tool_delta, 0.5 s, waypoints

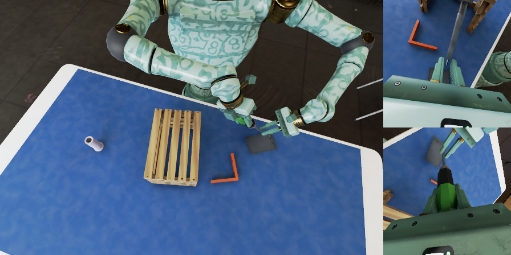R 197 583 278, 49 86 -17, 68 -49 -54, 34. L 327 722 301, -70 71 -9, -13 0 99, 15. Base. Camera 910, 2 92 40, 100 -2 0

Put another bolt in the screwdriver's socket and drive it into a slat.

R500501497499501500490 L500500497500500500493 B500500500
